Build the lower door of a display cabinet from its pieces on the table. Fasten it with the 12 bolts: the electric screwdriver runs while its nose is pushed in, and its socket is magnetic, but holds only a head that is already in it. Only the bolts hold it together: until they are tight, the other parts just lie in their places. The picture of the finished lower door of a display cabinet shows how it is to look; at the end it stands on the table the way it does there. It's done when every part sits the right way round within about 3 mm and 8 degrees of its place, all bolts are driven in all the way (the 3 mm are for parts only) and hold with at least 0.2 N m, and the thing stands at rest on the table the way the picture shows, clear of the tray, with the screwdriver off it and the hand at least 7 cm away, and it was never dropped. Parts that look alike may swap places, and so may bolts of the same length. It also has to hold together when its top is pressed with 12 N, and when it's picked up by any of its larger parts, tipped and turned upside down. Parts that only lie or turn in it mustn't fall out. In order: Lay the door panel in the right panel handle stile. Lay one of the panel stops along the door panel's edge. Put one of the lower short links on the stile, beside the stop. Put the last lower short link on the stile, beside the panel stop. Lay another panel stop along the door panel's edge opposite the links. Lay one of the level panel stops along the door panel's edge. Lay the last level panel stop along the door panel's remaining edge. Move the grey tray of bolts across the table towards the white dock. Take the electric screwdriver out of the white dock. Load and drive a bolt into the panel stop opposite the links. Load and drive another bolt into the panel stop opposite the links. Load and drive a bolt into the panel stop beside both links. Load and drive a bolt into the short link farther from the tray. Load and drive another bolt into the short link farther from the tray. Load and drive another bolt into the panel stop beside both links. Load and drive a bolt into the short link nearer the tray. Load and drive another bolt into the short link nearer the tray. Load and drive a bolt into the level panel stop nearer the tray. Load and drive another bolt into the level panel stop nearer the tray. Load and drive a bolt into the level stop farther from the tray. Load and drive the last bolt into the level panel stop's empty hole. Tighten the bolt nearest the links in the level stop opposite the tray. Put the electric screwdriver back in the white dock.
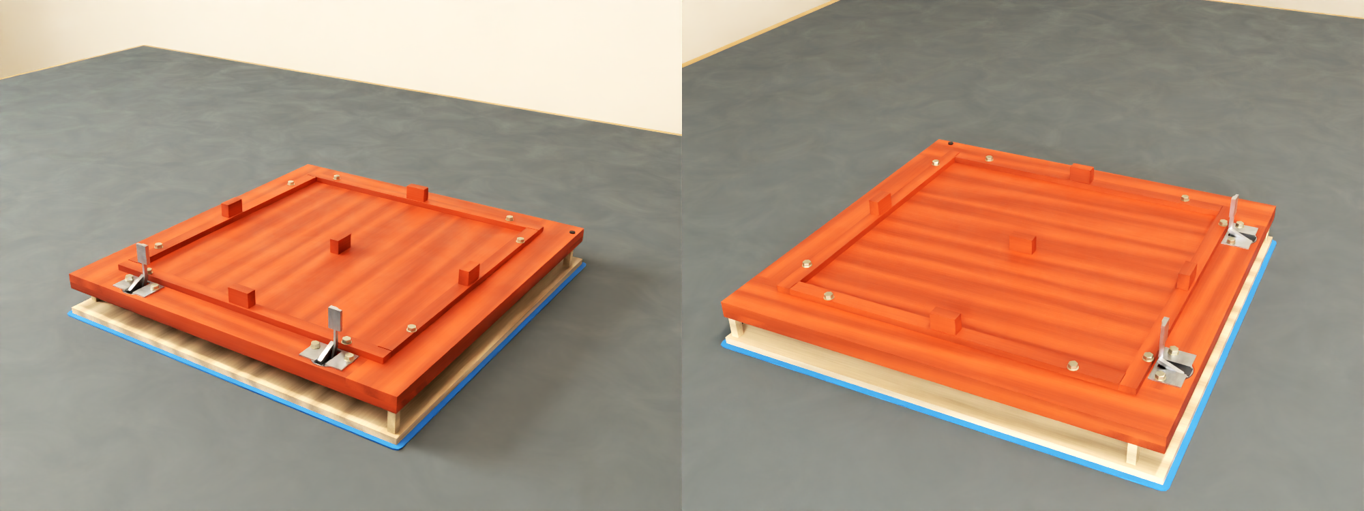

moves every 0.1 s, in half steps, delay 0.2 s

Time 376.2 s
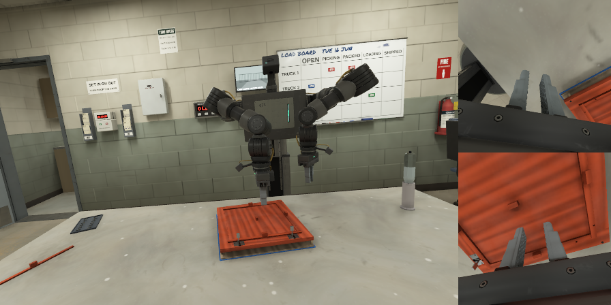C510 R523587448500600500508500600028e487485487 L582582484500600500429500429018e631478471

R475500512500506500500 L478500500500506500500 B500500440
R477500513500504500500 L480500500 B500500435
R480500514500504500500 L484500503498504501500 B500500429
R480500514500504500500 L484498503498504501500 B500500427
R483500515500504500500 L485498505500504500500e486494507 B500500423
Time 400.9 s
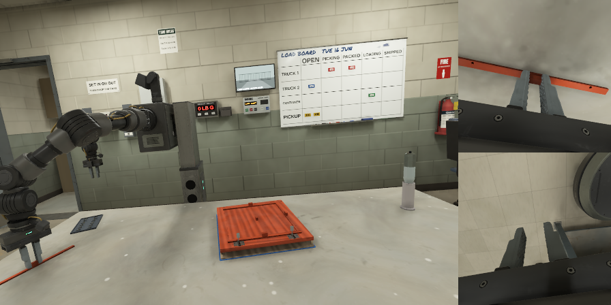C510 R257586617500600499600500507028e293486658 L330607409500600500453500412017e372500436

L500476500
L496462502
L495454504
L485452510500502500500
L471456518500506500500
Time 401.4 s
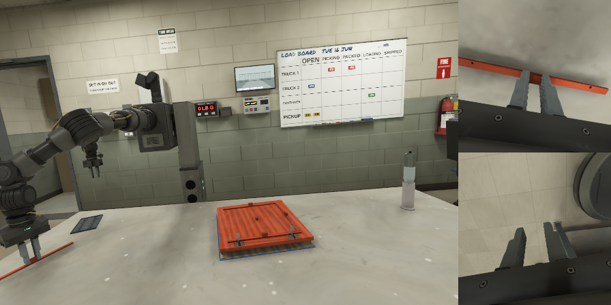C510 R257586617500600499600500507028e293486658 L330602409500600500453500412017e375499435

L450466530500508500500
L433478541500510500500
L420488551500514500500
L412494557500516500500
L410498558500516500500
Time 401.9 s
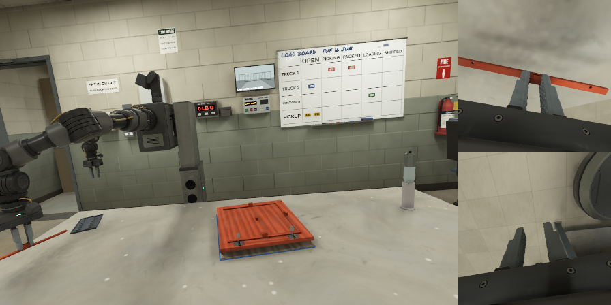C510 R257586617500600499600500507028e293486658 L320592415499600500448500414017e372497436

L409500556500516500500
L411500555500514500500
L410500554500514500500
L412502553500516500500
L413500555500516500500
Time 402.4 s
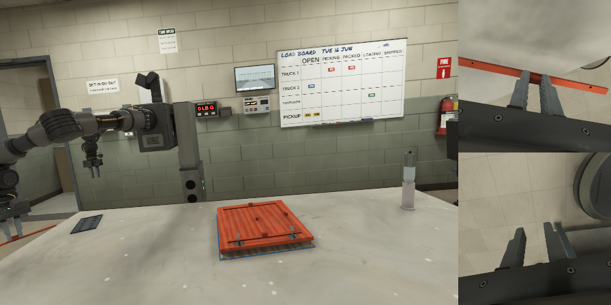C510 R257586617500600499600500507028e293486658 L297592429500600500437500423017e351496441

L424500549500514500500
L432498543501512502500
L448498531499508503500
L466498521498504501500
L483498510500502500500
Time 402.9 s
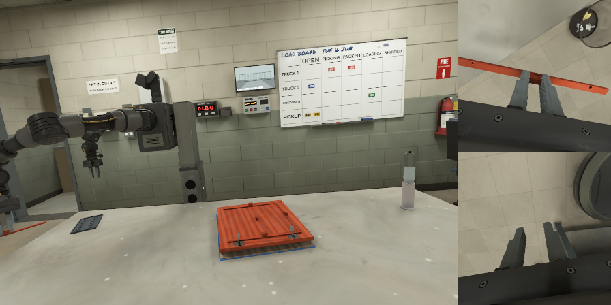C510 R257587617500600499600500507028e293486658 L276592442500600500427500431017e331497451

L494498505500502500500
hold
hold
hold
hold
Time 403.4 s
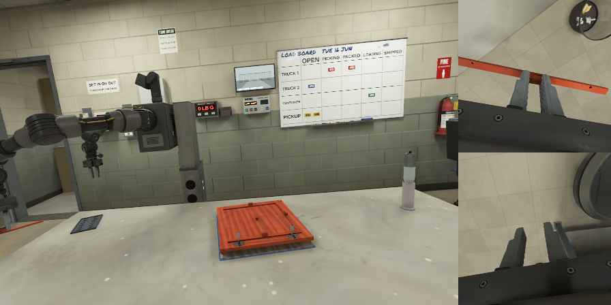C510 R257586617500600499600500507028e293486658 L271592445500600500426499433017e327498454

hold
R501500497 L503500496 B500500505
R498500487500498500500 L515500489500498500500 B500500514
R497500470500494500500 L532500474500494500500 B500500526
R496498455500492500500 L547500460502490499500 B500500536
R498498445500490500500 L555502456503490501500 B500500546
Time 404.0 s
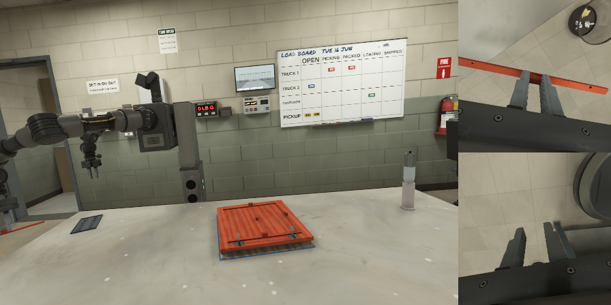C510 R256587612500600499599500511028e292486655 L277592440500600499428499431017e330498452

R500498449501490502500 L554502461501492502500e548492475 B500500554
R501500455501490502500 L553500468500492500500 B500500563
R504498461500492500500 L551498476500492500500 B500500569
R508502465500494500500 L546500480500492500500 B500500573
R506498471500494500500 L539498484500494500500 B500500578
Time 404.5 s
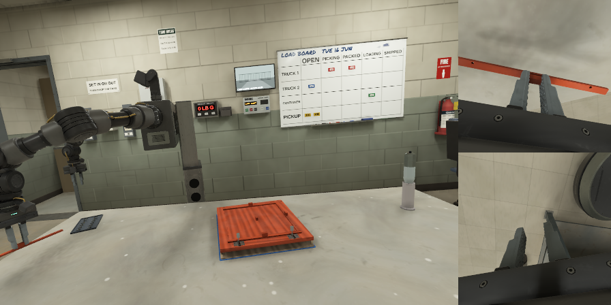C510 R257587570500600499592500538028e287487622 L324592411500600500450500413017e369496437

R507498477 L530498493500496500500 B500500579
R505498487500496500500 L521498499 B500500580
R504500494 L512498501500498500500 B500500579
R500500500498500501500 L503498501 B500500576
R496500506 L491498500 B500500572
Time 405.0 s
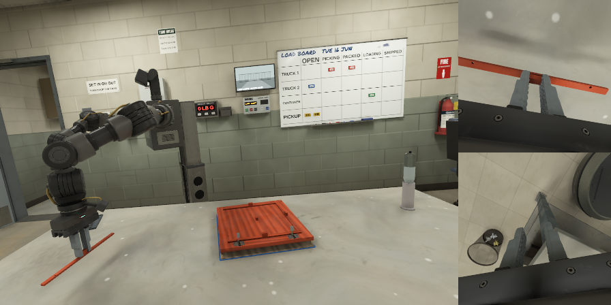C510 R275586519501600500572499569028e290489574 L395592395500600500484500401017e433496435

R492498515500504500500 L478498500499502498500 B500500565
R485500520500504500500 L467498500499504498500 B500500559
R481500525500506500500 L460498499500506500500 B500500551
R475500527500506500500 L452498496500508500500 B500500542
R471500532500508500500 L446498493498508501500 B500500532
